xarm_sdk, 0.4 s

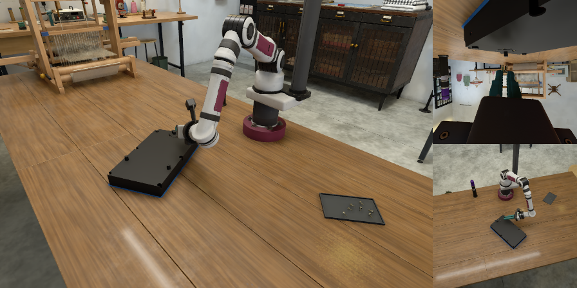R 345 -86 97, -26 -89 -38, 94 -33 12, 6. Camera 803 615 538, -57 -64 -52, -75 66 1
arm.set_servo_cartesian([344.6, -86.5, 96.9, 162.5, 66.4, 54.3])
arm.set_gripper_position(66)

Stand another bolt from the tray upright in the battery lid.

arm.set_servo_cartesian([333.1, -129.0, 75.3, 178.8, 71.4, 72.3])
arm.set_gripper_position(0)
